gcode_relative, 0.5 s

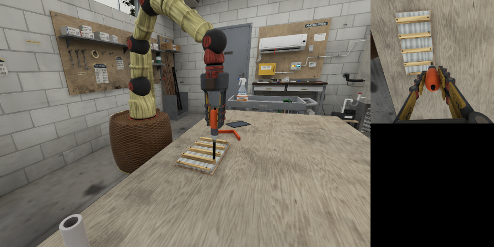R 550 -212 956, 2 0 -100, 100 -8 2, 33. Base. Camera 712 -817 1141, -41 86 -29, 91 42 -3

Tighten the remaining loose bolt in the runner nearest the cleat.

G91 G1 X0.0 Y0.0 Z0.0 A0.0 B0.0 C0.0 S24.0
